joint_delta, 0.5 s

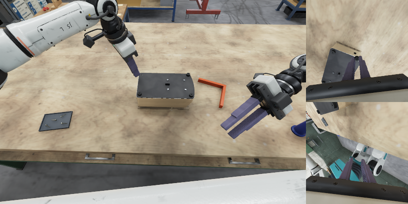R joints 85 78 -106 100 -35 84 24, 292 -252 890, -41 76 -50, -45 -65 -62, 30. L joints 83 16 -81 68 -96 81 -12, 582 28 880, 10 -22 -97, 90 45 -1, 15. Torso joints 316. Base. Head -5 55. Camera 142 -7 1275, 58 -5 -82, -9 -100 0

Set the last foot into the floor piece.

R500500500500501500499500 L500443491441468472616495 B500500500
